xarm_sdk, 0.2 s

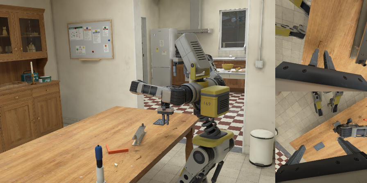R 309 -145 1223, 0 0 -100, 0 100 0, 110. L 336 -3 868, -1 0 -100, 94 34 0, 18. Base. Camera -894 1416 1481, 72 -67 -19, -69 -73 -4
right.set_servo_cartesian([309.5, -145.3, 1223.1, -180.0, 0.1, 180.0])
right.set_gripper_position(850)
left.set_servo_cartesian([335.8, -2.7, 868.2, -179.8, -0.3, 109.9])
left.set_gripper_position(140)
base.move(0.0, 0.0, 0.0)

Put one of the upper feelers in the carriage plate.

left.set_servo_cartesian([332.3, -12.9, 827.5, -180.2, 0.2, 105.0])
